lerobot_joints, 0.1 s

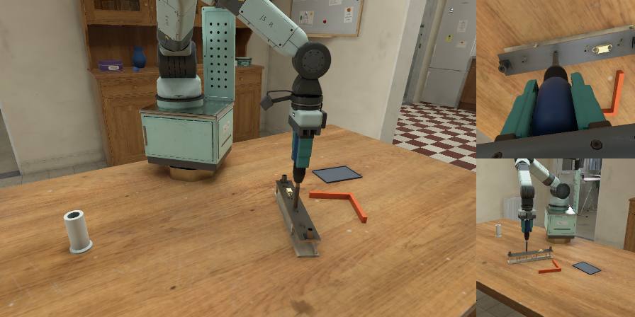R joints -22 51 54 104 -52 53 -8, 251 383 195, 0 0 -100, -95 -31 -1, 36. Camera 911 387 472, -89 -21 -40, -24 97 2
{"j1.pos": -21.6, "j2.pos": 50.8, "j3.pos": 53.8, "j4.pos": 104.4, "j5.pos": -52.1, "j6.pos": 52.9, "j7.pos": -8.0, "grip.pos": 38}

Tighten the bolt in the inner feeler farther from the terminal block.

{"j1.pos": -21.6, "j2.pos": 50.8, "j3.pos": 53.7, "j4.pos": 104.5, "j5.pos": -52.1, "j6.pos": 52.8, "j7.pos": -7.9, "grip.pos": 1}
